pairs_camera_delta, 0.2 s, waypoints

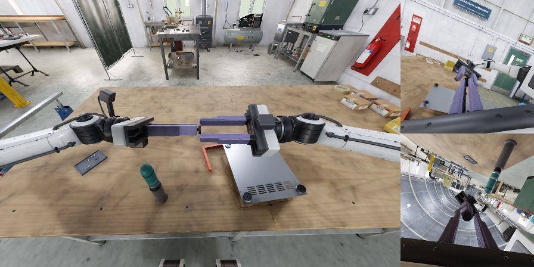R 11 -10 341, -100 0 0, 0 87 -50, 38. L -19 -10 341, 100 0 1, 1 26 -97, 8. Base. Head 0 45. Camera 535, 0 -71 -71

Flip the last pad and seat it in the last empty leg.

R: position x=-1 y=+0 z=+0 grip=-5 | L: grip=-8 | base forward=+0 left=+0 turn_left=+0.0
